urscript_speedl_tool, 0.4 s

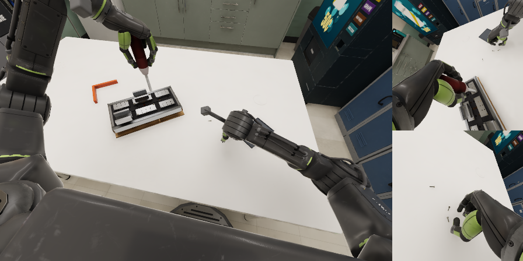R 122 515 325, -13 99 -1, 50 8 86, 7, tips 17 31 106, 18 62 108, 7 44 74, -10 40 66, -21 39 60. L -160 256 426, -4 100 0, -89 -3 -46, 27, tips 15 -22 124, 23 -63 125, 7 -64 125, -10 -43 57, -22 -42 51. Base. Head 12 56. Camera 559, 0 83 56, 100 0 0

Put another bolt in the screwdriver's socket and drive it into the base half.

speedl(in_tool([-0.007, -0.008, 0.037, -0.26, -0.18, 0.18]), a=5) # right
rq_move(236) # right
set_thumb([0.000, 0.000, 0.000]) # right
set_index([0.000, 0.000, 0.000]) # right
set_middle([0.000, 0.000, 0.000]) # right
set_ring([0.000, 0.000, 0.000]) # right
set_little([0.000, 0.000, 0.000]) # right
speedl(in_tool([0.000, 0.000, 0.000, 0.00, 0.00, 0.00]), a=5) # left
rq_move(223) # left
set_thumb([0.000, 0.000, 0.000]) # left
set_index([0.000, 0.000, 0.000]) # left
set_middle([0.000, 0.000, 0.000]) # left
set_ring([0.000, 0.000, 0.000]) # left
set_little([0.000, 0.000, 0.000]) # left
set_base([0.000, 0.000, 0.000])
set_head([0.00, 0.00])
